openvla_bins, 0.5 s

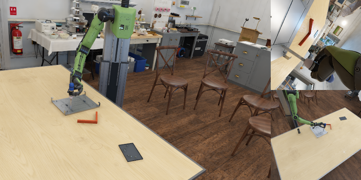R -443 18 1658, -43 40 -81, 88 36 -29, 25, tips 16 28 123, 23 69 125, 6 69 124, -11 43 56. Base. Camera 1657, 15 -90 -40

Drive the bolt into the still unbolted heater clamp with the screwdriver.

128 127 129 125 128 127 29 128 128 128 128 128 128 128 128 128 128 128 128 128 128 128
